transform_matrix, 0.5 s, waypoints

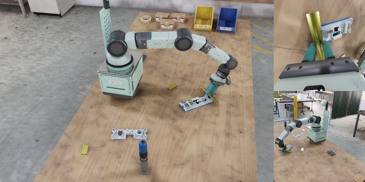R 543 59 39, -39 -31 -87, -68 -54 50, 29. Camera 523 -1309 1183, -24 72 -65, 96 27 -5
matrix: 0.625 -0.676 -0.390 0.543 -0.781 -0.541 -0.313 0.059 0.001 0.500 -0.866 0.039; gripper: 0.029

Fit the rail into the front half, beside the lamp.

matrix: 0.625 -0.673 -0.396 0.544 -0.781 -0.544 -0.308 0.060 -0.008 0.501 -0.865 0.030; gripper: 0.019
